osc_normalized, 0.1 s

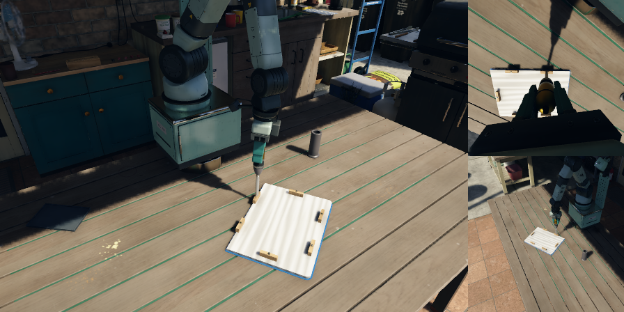R 311 34 176, -5 -5 -100, -69 73 0, 32. Camera 930 -479 697, -69 47 -55, 56 83 1

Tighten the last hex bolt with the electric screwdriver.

[0.000, 0.000, 0.000, 0.000, 0.000, 0.000, 0.99]
